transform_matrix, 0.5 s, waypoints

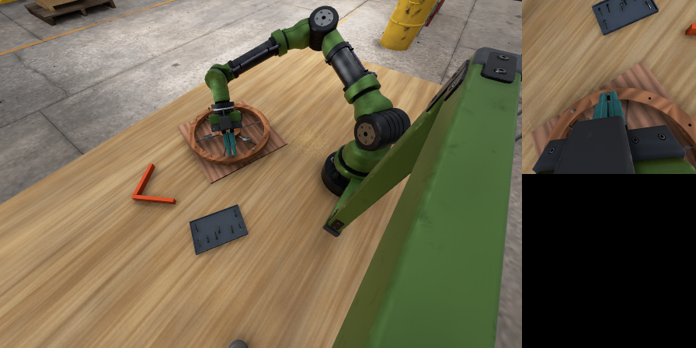R 349 181 56, -44 36 -82, 67 74 -3, 6. Camera 23 444 534, 34 -44 -83, -79 -61 0
matrix: -0.600 0.667 -0.441 0.349 0.561 0.744 0.362 0.181 0.570 -0.031 -0.821 0.056; gripper: 0.006

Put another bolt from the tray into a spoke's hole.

matrix: -0.600 0.667 -0.442 0.349 0.561 0.744 0.362 0.180 0.570 -0.031 -0.821 0.051; gripper: 0.005
